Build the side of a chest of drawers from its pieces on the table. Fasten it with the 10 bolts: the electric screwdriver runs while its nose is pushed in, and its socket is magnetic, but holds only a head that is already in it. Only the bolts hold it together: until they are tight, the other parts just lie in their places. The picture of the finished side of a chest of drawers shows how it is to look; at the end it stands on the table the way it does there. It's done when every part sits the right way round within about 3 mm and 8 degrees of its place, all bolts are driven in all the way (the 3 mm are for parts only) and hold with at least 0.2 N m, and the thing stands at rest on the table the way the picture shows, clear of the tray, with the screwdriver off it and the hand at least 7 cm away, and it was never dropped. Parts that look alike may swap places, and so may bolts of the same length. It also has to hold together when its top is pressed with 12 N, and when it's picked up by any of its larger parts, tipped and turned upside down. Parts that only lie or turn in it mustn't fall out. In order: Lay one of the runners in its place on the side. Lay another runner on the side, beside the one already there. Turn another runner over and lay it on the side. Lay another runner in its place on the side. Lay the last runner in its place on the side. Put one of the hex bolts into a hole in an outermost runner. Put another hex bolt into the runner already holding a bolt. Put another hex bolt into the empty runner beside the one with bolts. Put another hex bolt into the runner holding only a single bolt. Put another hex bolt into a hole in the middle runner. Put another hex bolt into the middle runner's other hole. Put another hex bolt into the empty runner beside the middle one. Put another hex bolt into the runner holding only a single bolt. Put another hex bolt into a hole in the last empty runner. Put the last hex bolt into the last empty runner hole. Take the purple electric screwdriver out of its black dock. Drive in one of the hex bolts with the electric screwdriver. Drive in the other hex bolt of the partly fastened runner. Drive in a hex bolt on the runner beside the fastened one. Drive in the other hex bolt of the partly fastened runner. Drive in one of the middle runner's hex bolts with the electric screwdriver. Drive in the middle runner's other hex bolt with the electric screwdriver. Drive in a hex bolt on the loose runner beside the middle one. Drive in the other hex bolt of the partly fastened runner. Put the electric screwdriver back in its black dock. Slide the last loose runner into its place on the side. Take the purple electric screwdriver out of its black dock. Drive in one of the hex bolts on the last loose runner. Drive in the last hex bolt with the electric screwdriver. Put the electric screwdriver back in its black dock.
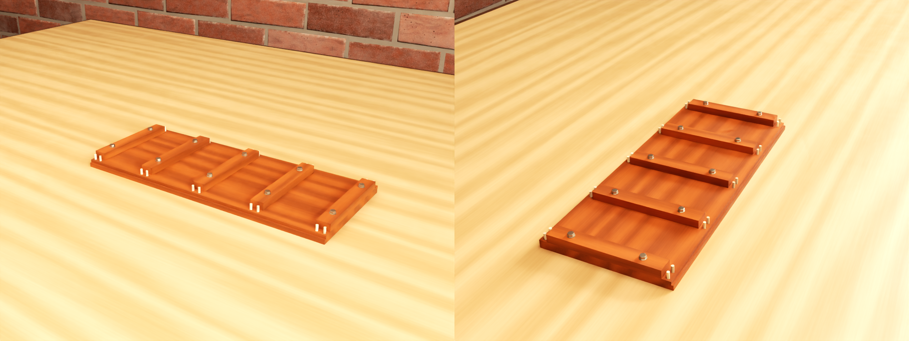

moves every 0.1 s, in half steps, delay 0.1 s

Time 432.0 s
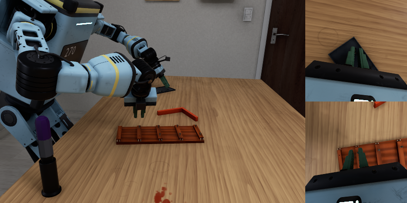C519 R489591475493587550599501512015e433534399 L528602616555582488479500402011e444529670

L502514500
L500510500
L500508500
hold
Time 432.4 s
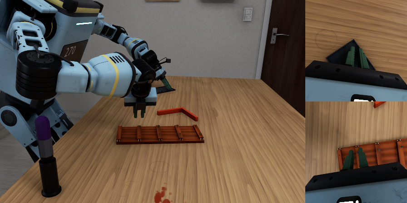C519 R489591475493587550599501512015e433534399 L529604616557582488479500402011e444530670

hold
L498500500500500500489
hold
hold
hold
